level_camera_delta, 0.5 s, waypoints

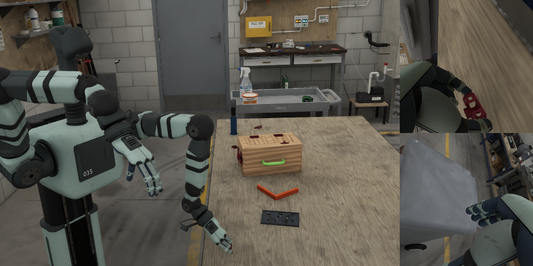R -151 419 826, 0 100 0, 76 0 -65, 81, tips 13 -10 103, 18 89 104, 3 89 105, -11 90 102. L 56 873 1191, 58 79 18, -31 1 95, 24, tips 13 -14 105, 12 -63 105, 5 -37 58, -9 -34 52. Base. Camera 892, -2 34 94, 100 5 0

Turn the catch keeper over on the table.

R501500501500500500500 L501500501505508481485t499496499i500504500m500500501r500500501 B500499500
